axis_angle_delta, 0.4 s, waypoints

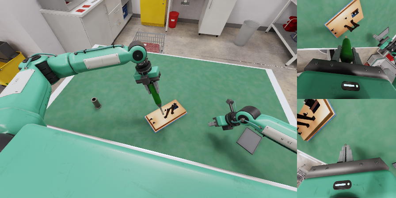R 492 -272 102, 12 36 -92, 40 -87 -29, 2. L 507 81 294, -12 -38 -92, 6 -93 37, 33. Base. Camera 126 16 775, 56 14 -82, 23 -97 0

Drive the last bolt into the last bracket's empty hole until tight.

right position: -1.3 8.0 1.9; rotation: 0.14 -0.44 0.89 30.7; gripper: 0.0
left position: -0.2 0.0 0.2; rotation: -0.99 -0.06 -0.13 15.0; gripper: 2.3
base: 0.0 0.0 0.0
